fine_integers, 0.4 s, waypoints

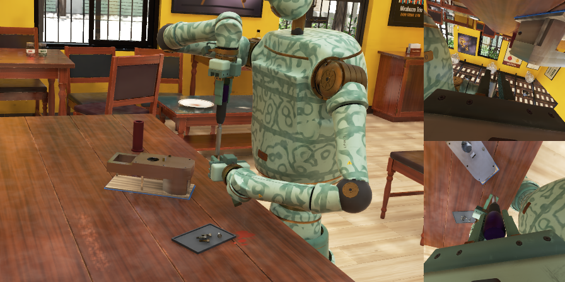R 313 0 1077, 0 1 -100, -83 -55 0, 35. L 314 9 891, -9 -100 0, 100 -9 0, 18. Base. Camera 1017 1432 1423, -41 -87 -29, -91 41 8
31303,44,107667,-27626,14842,14,3462,31414,893,89145,12743,11629,-12773,1781,0,0,0

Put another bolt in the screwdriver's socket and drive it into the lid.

31280,71,109106,-27626,14841,17,2461,31463,1401,89104,12758,11630,-12766,1781,0,1,0
